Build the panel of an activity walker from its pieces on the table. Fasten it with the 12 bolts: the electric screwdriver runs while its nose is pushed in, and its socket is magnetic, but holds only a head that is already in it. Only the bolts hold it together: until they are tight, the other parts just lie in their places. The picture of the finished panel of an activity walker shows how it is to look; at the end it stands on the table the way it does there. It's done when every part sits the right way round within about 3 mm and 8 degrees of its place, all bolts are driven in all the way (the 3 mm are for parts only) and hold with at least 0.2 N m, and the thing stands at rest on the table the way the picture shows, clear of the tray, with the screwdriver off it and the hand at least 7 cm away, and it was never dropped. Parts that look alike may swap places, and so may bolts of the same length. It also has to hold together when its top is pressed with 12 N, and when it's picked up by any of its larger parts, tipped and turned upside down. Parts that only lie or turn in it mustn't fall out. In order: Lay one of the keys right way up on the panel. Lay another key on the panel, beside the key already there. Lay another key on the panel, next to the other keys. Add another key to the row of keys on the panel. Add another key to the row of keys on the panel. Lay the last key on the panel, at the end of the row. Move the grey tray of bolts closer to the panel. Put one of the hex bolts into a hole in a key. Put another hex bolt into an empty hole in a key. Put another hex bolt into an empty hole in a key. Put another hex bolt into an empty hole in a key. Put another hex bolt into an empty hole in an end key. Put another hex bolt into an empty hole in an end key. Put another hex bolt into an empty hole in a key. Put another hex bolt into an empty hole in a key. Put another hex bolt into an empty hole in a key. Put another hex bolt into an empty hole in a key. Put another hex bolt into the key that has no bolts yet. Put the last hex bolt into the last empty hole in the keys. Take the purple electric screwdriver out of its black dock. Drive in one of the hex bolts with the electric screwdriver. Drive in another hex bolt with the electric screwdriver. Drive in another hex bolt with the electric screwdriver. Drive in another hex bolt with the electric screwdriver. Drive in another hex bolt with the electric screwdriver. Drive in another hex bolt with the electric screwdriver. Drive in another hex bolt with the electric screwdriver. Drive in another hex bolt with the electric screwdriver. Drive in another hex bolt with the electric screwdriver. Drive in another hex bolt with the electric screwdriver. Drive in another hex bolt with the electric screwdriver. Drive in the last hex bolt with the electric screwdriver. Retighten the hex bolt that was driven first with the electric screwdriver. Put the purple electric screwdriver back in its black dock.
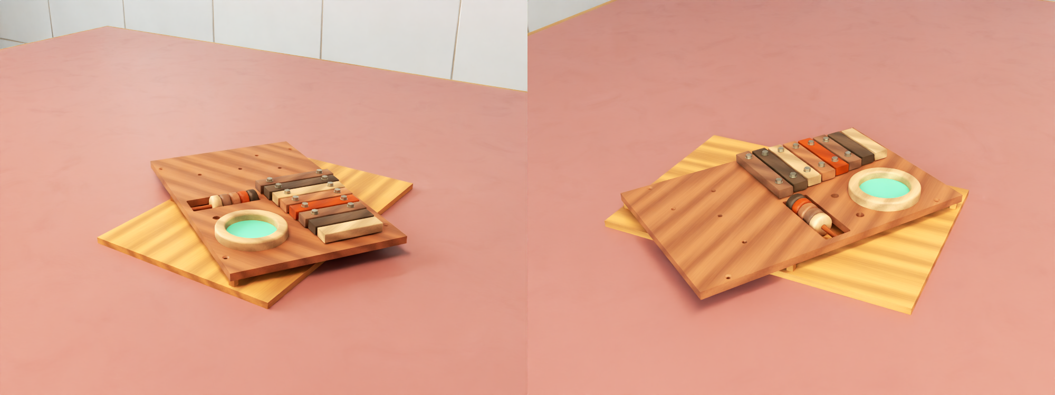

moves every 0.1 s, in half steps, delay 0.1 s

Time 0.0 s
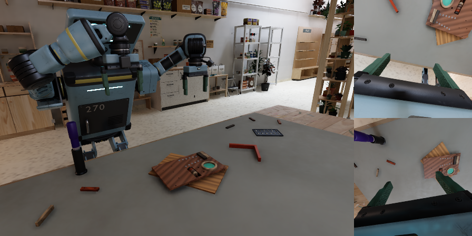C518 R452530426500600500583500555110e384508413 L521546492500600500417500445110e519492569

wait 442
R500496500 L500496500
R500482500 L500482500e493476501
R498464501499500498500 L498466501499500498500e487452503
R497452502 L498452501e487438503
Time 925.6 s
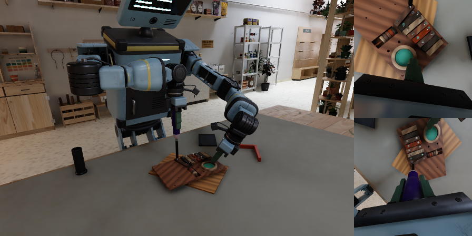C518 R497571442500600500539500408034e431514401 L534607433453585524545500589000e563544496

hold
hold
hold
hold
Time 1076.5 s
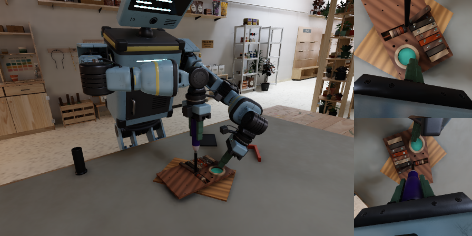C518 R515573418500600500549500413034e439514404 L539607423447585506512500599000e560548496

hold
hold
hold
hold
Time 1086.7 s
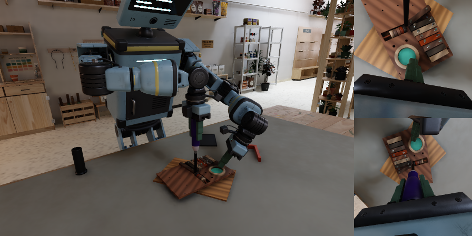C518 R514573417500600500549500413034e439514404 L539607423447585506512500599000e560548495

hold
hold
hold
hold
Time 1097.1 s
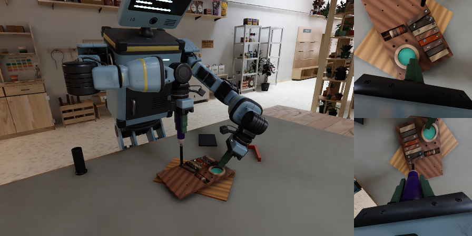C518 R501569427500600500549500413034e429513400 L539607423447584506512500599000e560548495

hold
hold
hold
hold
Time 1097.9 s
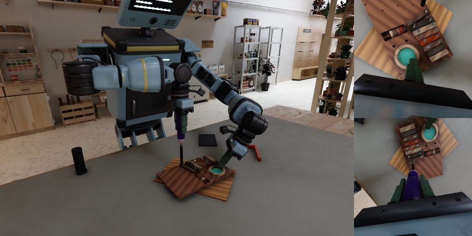C518 R501569427500600500549500413034e429513400 L539607423447584506512500599000e560548495

hold
hold
hold
hold
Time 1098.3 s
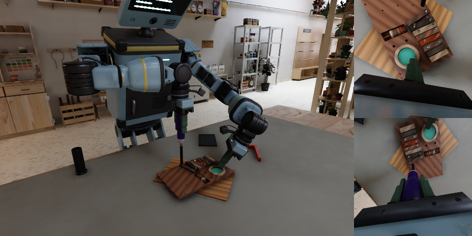C518 R501569427500600500549500413034e429513400 L539607423447584506512500599000e560548495

hold
hold
hold
hold
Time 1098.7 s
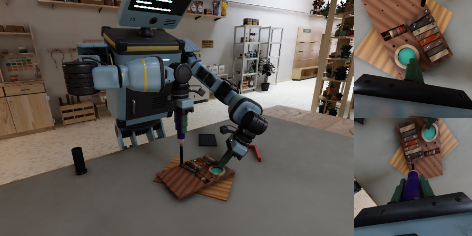C518 R501569427500600500549500413034e429513400 L539607423447584506512500599000e560548495

hold
hold
hold
hold
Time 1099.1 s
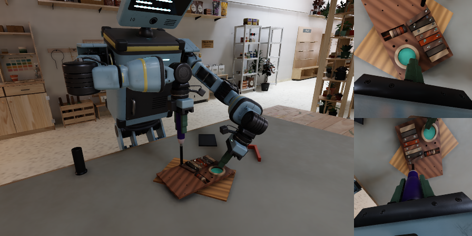C518 R501569427500600500549500413034e429513400 L539607423447584506512500599000e560548495

R500500500500504500500
R498500501500512500500
R497498502500516500500
R497498502500516500500
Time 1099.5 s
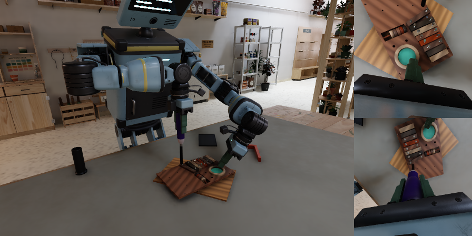C518 R501569427500600500545500411034e429513400 L539607423447584506512500599000e560548495

R498498501500512500500
R500500500500506500500
hold
hold
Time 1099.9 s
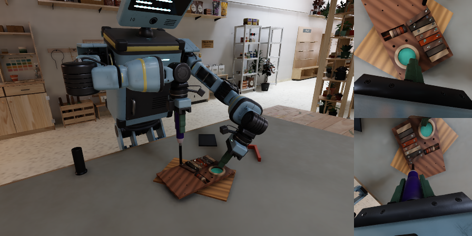C518 R500569428500600500537500407034e428513400 L539607423447584506512500599000e560548495

hold
hold
hold
hold
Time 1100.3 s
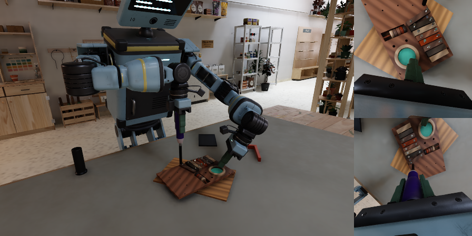C518 R500569428500600500537500407034e428513400 L539607423447584506512500599000e560548495

hold
hold
hold
hold
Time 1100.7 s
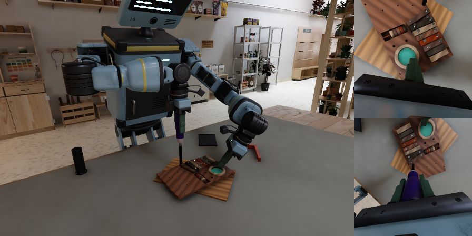C518 R500569428500600500537500407034e428513400 L539607423447584506512500599000e560548495

hold
hold
hold
hold
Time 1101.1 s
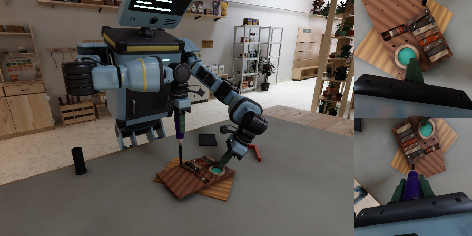C518 R500569428500600500537500407034e428513400 L539607423447584506512500599000e560548495

hold
hold
hold
hold
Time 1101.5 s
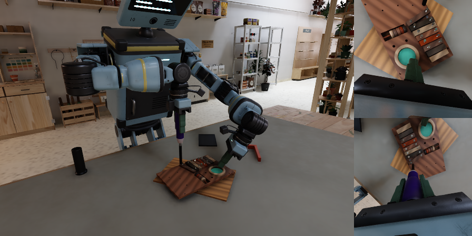C518 R500569428500600500537500407034e428513400 L539607423447584506512500599000e560548495

hold
hold
hold
hold
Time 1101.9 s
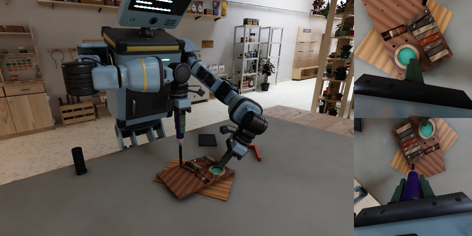C518 R500569428500600500537500407034e428513400 L539607423447584506512500599000e560548495

hold
hold
hold
hold
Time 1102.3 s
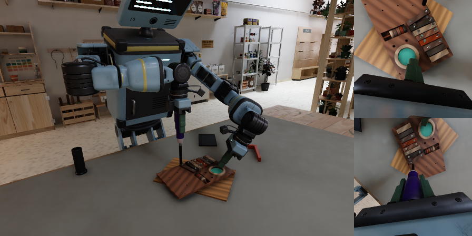C518 R500569428500600500537500407034e428513400 L539607423447584506512500599000e560548495

hold
hold
hold
hold
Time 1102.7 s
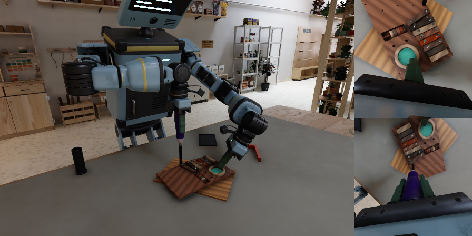C518 R500569428500600500537500407034e428513400 L539607423447584506512500599000e560548495

hold
hold
hold
hold
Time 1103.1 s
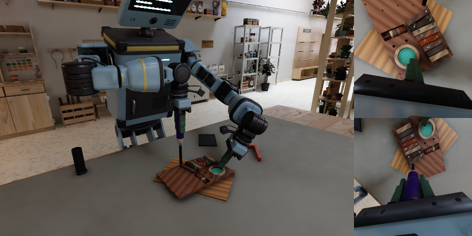C518 R500569428500600500537500407034e428513400 L539607423447584506512500599000e560548495

hold
hold
hold
hold
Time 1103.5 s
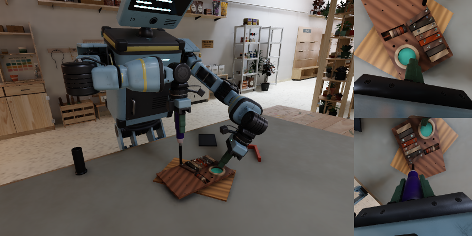C518 R500569428500600500537500407034e428513400 L539607423447584506512500599000e560548495

hold
hold
hold
hold
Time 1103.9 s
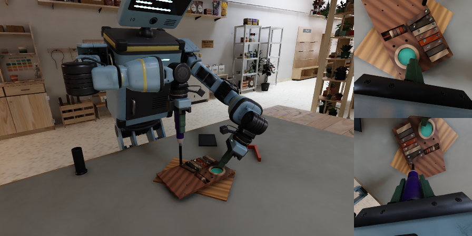C518 R500569428500600500537500407034e428513400 L539607423447584506512500599000e560548495

hold
hold
hold
hold
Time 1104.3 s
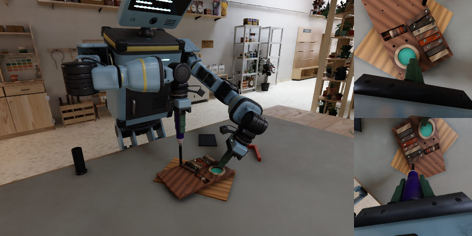C518 R500569428500600500537500407034e428513400 L539607423447584506512500599000e560548495

hold
hold
R505498503
R508500507
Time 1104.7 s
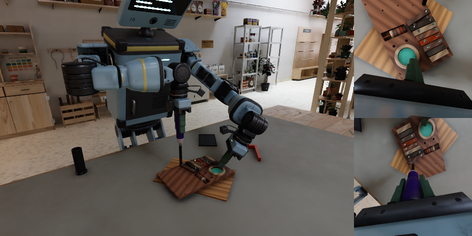C518 R500569428500600500537500407034e429513400 L539607423447584506512500599000e560548496

R509500511
R507502509
R505502506
R504504502
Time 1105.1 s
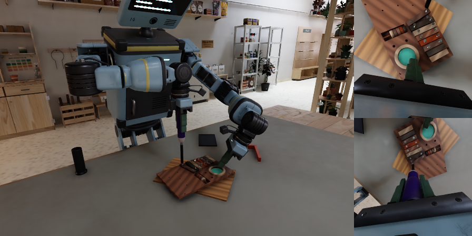C518 R502570430500600500537500407034e431514401 L539607423447584506512500599000e560548495

hold
R502502499
hold
hold
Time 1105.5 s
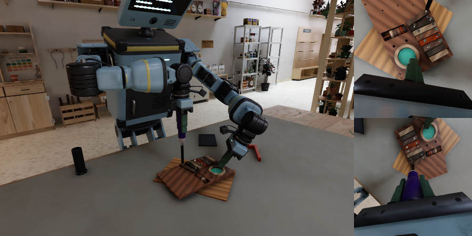C518 R502570430500600500537500407034e431514401 L539607423447584506512500599000e560548495

R502500499
hold
hold
hold
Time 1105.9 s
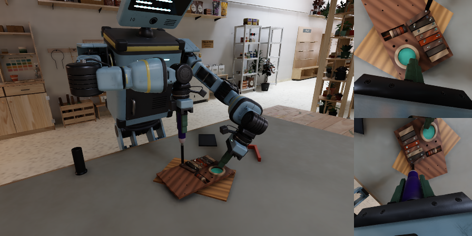C518 R502570430500600500537500407034e431514401 L539607423447584506512500599000e560548495

hold
hold
hold
hold
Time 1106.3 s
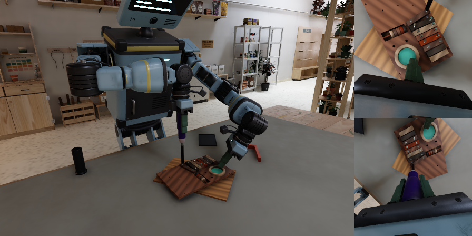C518 R502571430500600500537500407034e431514401 L539607423447584506512500599000e560548495

hold
hold
hold
hold
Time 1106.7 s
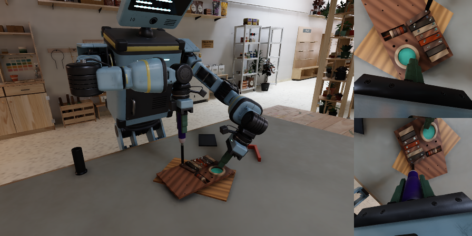C518 R502570430500600500537500407034e431514401 L539607423447584506512500599000e560548495

hold
hold
hold
hold
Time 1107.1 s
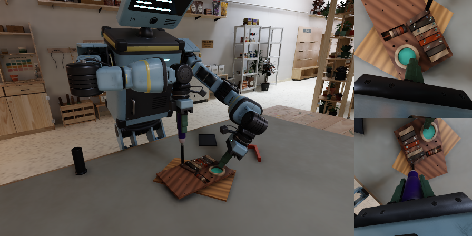C518 R502570430500600500537500407034e431514401 L539607423447584506512500599000e560548495

hold
hold
hold
hold
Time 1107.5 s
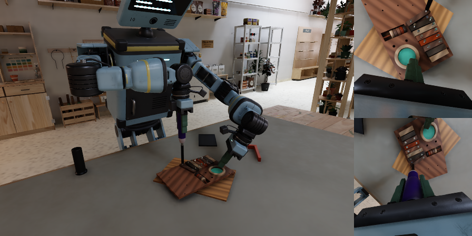C518 R502570430500600500537500407034e431514401 L539607423447584506512500599000e560548495

hold
hold
hold
hold
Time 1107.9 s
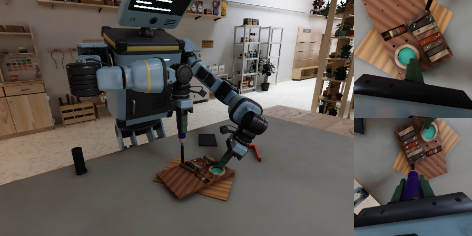C518 R502570430500600500537500407034e431514401 L539607423447584506512500599000e560548495

hold
hold
hold
hold
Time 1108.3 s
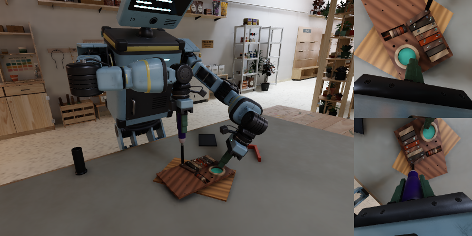C518 R502570430500600500537500407034e431514401 L539607423447584506512500599000e560548495

hold
hold
hold
hold
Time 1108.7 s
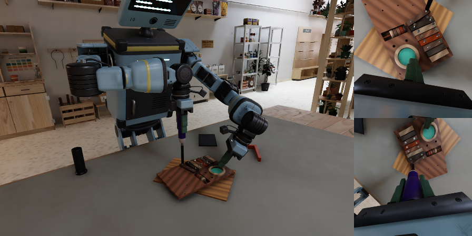C518 R502570430500600500537500407034e431514401 L539607423447584506512500599000e560548495

hold
hold
hold
hold
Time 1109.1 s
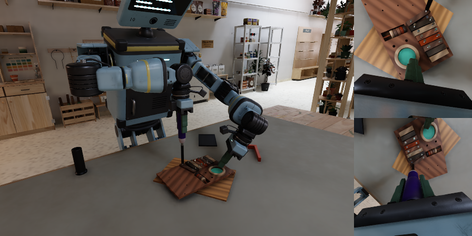C518 R502570430500600500537500407034e431514401 L539607423447584506512500599000e560548495

hold
hold
hold
hold
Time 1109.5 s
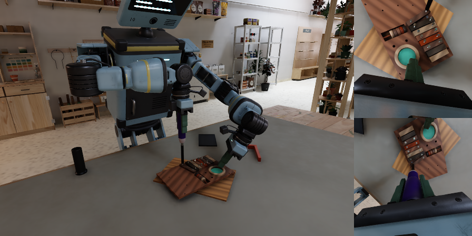C518 R502570430500600500537500407034e431514401 L539607423447584506512500599000e560548495

hold
hold
hold
hold
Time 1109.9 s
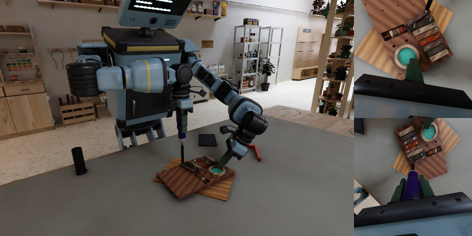C518 R502570430500600500537500407034e431514401 L539607423447584506512500599000e560548495

hold
hold
hold
hold
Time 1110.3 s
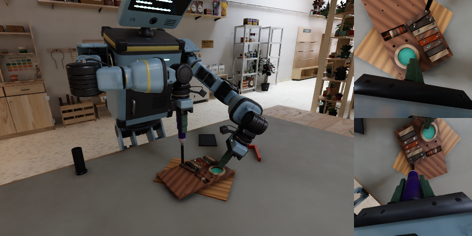C518 R502570430500600500537500407034e431514401 L539607423447584506512500599000e560548495

hold
hold
hold
hold
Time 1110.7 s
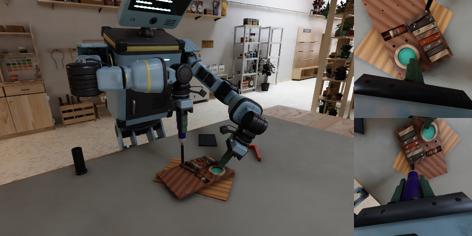C518 R502570430500600500537500407034e431514401 L539607423447584506512500599000e560548495

hold
hold
hold
hold
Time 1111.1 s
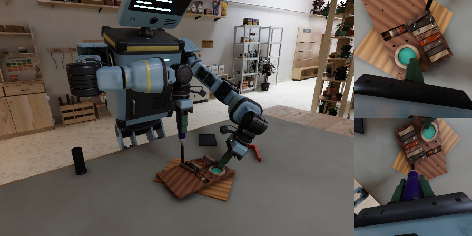C518 R502570430500600500537500407034e431514401 L539607423447584506512500599000e560548495

hold
hold
hold
hold
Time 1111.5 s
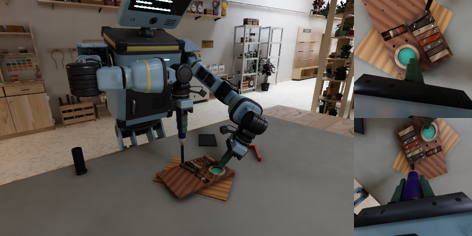C518 R502570430500600500537500407034e431514401 L539607423447584506512500599000e560548495

hold
hold
hold
hold
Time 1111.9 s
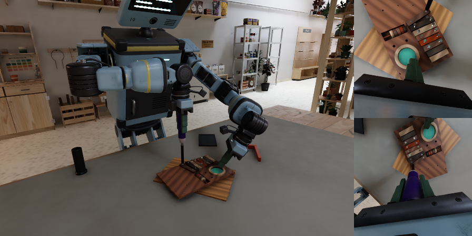C518 R502570430500600500537500407034e431514401 L539607423447584506512500599000e560548495

hold
hold
hold
hold
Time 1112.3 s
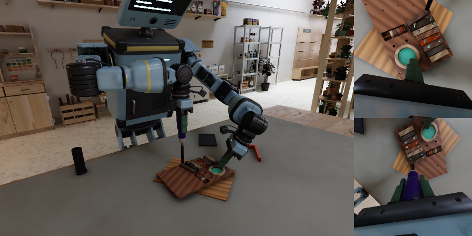C518 R502570430500600500537500407034e431514401 L539607423447584506512500599000e560548495

hold
hold
hold
hold
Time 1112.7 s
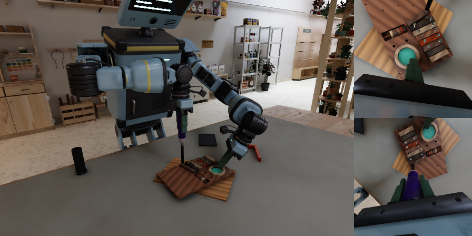C518 R502570430500600500537500407034e431514401 L539607423447584506512500599000e560548495

hold
hold
hold
hold
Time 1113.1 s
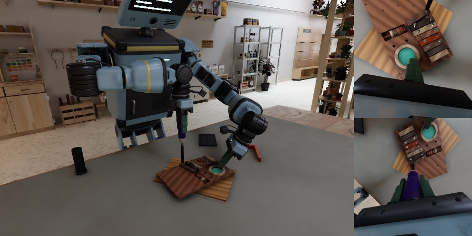C518 R502570430500600500537500407034e431514401 L539607423447584506512500599000e560548495

hold
hold
hold
hold
